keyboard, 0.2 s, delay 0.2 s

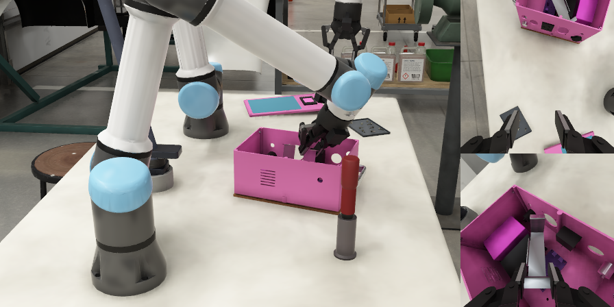R 192 561 1398, -37 82 44, 91 23 34, 32. L 313 405 1708, -7 100 -5, -98 -6 18, 52. Camera 690, -1 38 93, 100 2 0

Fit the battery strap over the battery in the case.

R> r21 x13 L> d1 r5 s26 k4 e3 j6
